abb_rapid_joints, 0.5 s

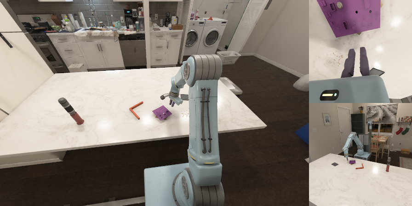R joints 4 35 -1 101 -4 53 35, 572 -20 829, -1 12 -99, 87 48 5, 13. Torso joints 407. Base. Camera 21 175 1398, 71 -8 -70, -12 -99 0
MoveAbsJ [3.9,35.2,-1.0,101.3,-3.7,52.7,34.8], vmax, fine, tool0;
g_MoveTo 13.2;
Set_torso [407.0];
Set_base [0.0,0.0,0.0];

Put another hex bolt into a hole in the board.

MoveAbsJ [10.8,39.7,5.3,93.0,-11.5,66.3,11.8], vmax, fine, tool0;
